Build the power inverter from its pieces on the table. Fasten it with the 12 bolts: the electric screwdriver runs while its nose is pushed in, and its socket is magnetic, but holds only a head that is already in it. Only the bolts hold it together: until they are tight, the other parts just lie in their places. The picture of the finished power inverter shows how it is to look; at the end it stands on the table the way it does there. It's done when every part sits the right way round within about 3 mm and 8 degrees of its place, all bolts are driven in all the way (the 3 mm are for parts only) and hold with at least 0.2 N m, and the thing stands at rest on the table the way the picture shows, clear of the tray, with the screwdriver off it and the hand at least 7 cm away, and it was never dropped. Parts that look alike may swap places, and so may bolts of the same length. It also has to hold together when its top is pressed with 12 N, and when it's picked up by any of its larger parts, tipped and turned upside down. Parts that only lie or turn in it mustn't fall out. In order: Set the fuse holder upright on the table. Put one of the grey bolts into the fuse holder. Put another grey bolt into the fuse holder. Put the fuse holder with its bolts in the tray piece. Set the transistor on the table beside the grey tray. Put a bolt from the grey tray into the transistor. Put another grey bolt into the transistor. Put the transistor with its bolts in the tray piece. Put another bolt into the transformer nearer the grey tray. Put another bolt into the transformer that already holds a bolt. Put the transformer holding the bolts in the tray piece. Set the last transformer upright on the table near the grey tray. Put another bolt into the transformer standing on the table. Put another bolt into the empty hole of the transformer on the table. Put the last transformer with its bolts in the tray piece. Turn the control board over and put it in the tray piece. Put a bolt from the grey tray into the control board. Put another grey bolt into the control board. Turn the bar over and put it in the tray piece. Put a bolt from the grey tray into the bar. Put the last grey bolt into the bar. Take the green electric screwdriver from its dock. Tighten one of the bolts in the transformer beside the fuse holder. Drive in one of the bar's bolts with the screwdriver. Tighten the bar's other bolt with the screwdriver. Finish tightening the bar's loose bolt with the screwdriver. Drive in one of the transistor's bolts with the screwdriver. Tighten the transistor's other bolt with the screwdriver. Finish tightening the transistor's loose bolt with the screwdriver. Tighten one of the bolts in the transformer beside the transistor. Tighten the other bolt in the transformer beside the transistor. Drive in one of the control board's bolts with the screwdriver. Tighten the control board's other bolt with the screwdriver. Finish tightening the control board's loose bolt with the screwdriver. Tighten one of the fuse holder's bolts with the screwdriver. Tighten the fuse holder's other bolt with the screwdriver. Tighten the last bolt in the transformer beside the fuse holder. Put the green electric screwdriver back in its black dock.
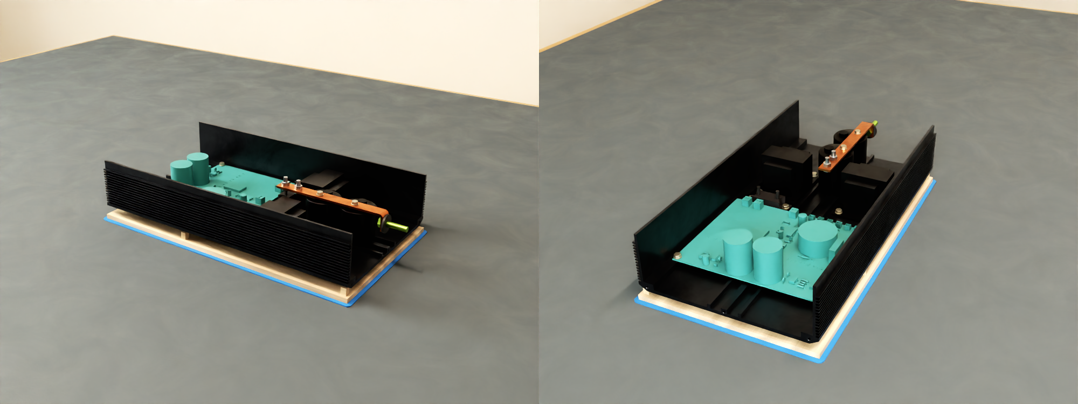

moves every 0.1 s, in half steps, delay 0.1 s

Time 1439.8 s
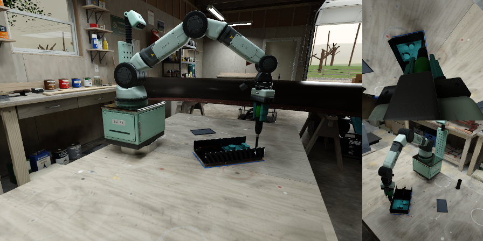C515 R591551461500600500526500404036e519455469

R498508500
R498510500
R500508500
hold
hold
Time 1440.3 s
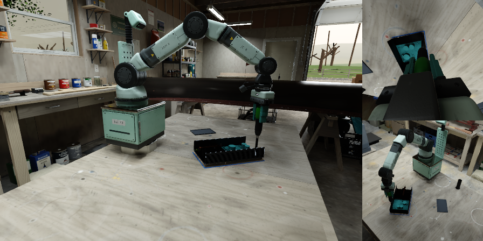C515 R591553461500600501526501404036e519456468

hold
hold
hold
hold
hold
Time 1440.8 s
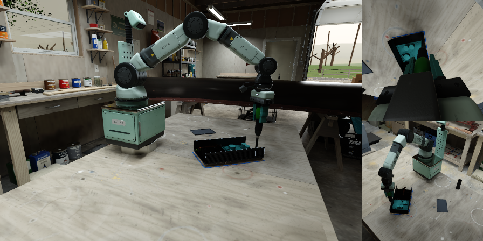C515 R591553461501600501526501404036e519456468

R500502502
R502502502
hold
hold
R498504502
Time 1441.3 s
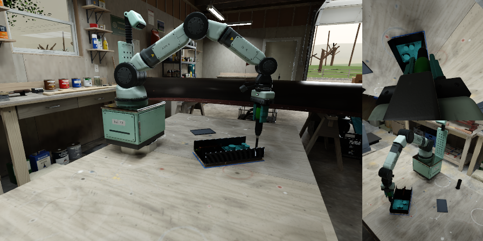C515 R591553461500600500526500404036e520456469

hold
R498502500
R498502498
R498502498
R498502498
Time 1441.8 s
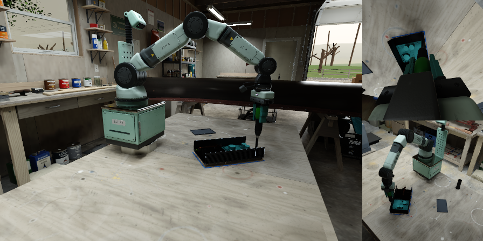C515 R591553461501600501526500404036e519455469

R500502498
hold
R502502500
hold
R500504502
